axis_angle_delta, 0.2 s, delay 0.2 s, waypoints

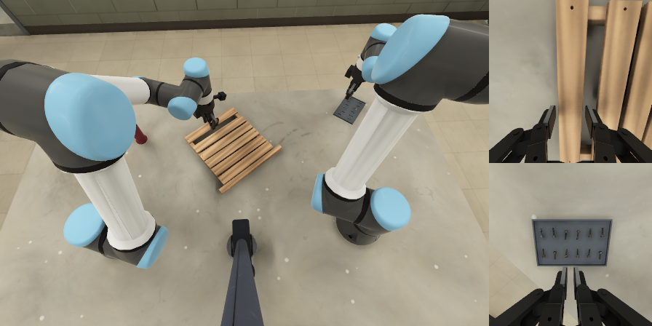R 602 -504 76, 1 0 -100, -77 64 0, 10. L 502 115 51, 0 -1 -100, -80 -61 0, 45. Camera -97 -3 844, 45 -2 -89, -5 -100 0

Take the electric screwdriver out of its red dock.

right position: 0.0 0.0 0.0; gripper: 1.0
left position: 0.3 0.2 0.6; rotation: 0.00 0.06 1.00 9.0
